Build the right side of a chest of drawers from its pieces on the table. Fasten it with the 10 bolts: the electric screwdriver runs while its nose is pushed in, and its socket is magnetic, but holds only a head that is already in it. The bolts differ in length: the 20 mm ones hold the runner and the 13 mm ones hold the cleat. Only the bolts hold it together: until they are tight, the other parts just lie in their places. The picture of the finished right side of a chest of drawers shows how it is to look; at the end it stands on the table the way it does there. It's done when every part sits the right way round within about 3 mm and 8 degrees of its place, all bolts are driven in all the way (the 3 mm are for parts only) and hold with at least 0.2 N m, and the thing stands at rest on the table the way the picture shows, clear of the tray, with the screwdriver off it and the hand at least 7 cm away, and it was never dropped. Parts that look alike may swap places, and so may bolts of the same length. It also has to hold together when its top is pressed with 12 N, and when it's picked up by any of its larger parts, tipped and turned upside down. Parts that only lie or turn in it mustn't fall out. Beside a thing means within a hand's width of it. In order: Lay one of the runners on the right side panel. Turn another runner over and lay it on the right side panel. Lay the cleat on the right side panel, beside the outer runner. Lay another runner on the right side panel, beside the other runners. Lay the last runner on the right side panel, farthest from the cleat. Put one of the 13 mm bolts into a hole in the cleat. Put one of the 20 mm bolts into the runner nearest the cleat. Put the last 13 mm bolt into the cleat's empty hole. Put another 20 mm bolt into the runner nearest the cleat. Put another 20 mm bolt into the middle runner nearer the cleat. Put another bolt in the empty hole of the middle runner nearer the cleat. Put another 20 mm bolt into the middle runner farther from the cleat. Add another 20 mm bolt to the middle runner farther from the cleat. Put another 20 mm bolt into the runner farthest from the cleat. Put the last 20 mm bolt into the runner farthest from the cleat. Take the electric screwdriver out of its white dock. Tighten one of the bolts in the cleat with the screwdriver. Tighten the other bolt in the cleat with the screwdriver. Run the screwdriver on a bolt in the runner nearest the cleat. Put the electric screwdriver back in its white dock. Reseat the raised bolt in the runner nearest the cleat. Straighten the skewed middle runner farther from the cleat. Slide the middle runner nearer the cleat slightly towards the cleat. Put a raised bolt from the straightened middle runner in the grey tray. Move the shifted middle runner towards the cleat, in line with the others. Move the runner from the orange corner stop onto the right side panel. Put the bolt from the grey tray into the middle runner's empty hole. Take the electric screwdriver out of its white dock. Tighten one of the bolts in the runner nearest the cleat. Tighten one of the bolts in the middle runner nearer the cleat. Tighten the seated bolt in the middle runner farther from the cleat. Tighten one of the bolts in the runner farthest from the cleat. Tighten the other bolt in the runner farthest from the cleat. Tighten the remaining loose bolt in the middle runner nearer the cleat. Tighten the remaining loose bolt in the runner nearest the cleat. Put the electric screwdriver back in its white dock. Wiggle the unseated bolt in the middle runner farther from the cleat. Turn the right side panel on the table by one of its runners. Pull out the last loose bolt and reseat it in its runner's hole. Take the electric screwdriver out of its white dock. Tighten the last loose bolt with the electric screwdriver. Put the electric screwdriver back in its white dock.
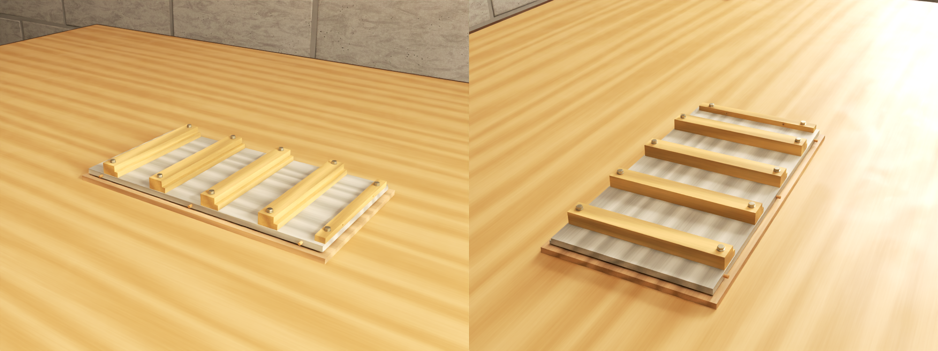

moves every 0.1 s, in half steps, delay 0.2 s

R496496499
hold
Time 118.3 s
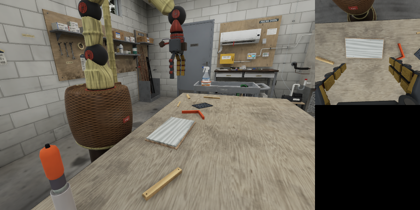C517 R522524438501600500541499591132e442390458

hold
R498498499
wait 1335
R496498499500500500487
R496500494500502500500
R494502487500504500475
R494506481501504498500
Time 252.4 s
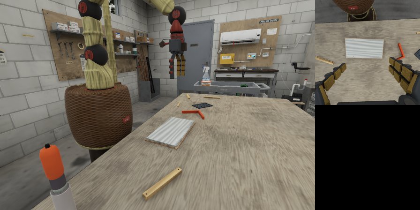C517 R522524437501600500541499591132e443390458

R492510476501506498462
R490514470500508500500
R489514468500510500463
R489514468500510500500
R489514468498508499470
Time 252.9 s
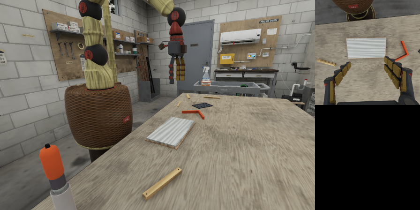C517 R521528431501600501547499588104e444391456

R489516466498508499500
R489516466500510500476
R489514466500510500500
R491514467498510499482
R491514467498510499500
